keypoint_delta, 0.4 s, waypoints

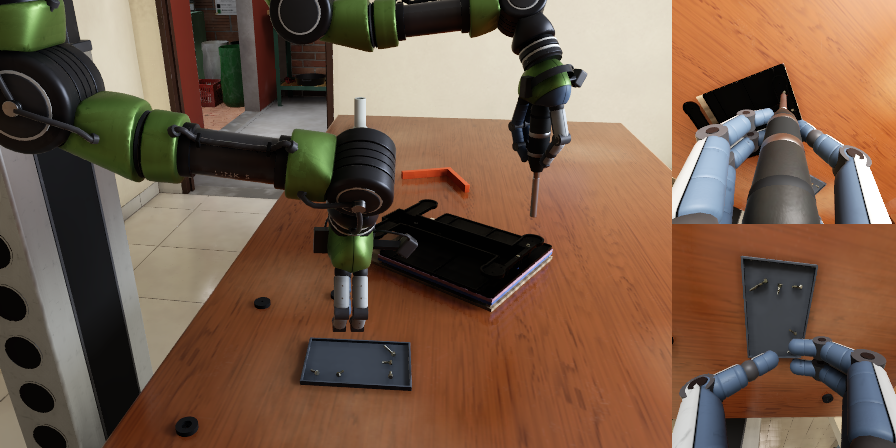R 5 437 622, -6 99 -10, 8 -9 -99, 10, tips 0 -14 130, 12 13 131, -12 13 131. L 327 293 882, 5 100 3, 39 1 -92, 19, tips 0 19 145, 12 -19 146, -12 -16 145. Base. Camera 511, -1 42 91, 100 2 0

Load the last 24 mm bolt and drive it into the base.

R539512513485499489457495504t500500500i500500500m500500500 L418494479565483536600474512t500468484i500526489m500523489 B500500500
